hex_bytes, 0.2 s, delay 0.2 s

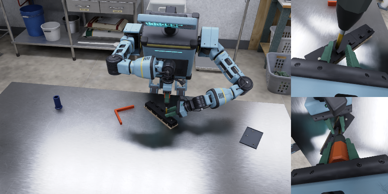R 126 961 1226, 1 100 0, -14 0 -99, 33. L 135 1080 1231, -86 50 12, 13 0 99, 33. Base. Camera 1133, 0 61 79, 100 0 0

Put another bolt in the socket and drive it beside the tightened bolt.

7E780681F800800800FF6800800800800800800B39800800800
